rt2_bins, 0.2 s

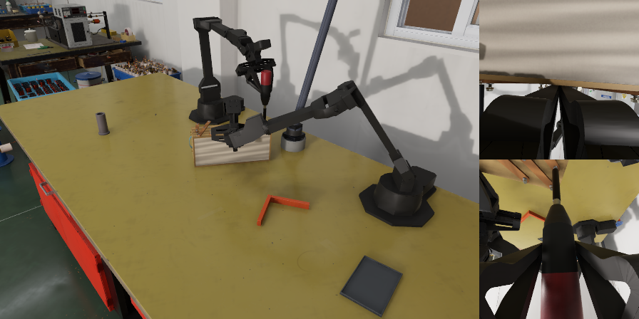R 151 -24 271, 14 74 -66, -98 19 1, 36. L 273 -65 135, -57 -76 -31, 80 -60 -1, 0. Camera 1002 781 664, -58 -64 -50, -74 67 1

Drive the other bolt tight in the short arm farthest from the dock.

0 129 128 128 128 128 128 155 128 128 128 128 128 128 255
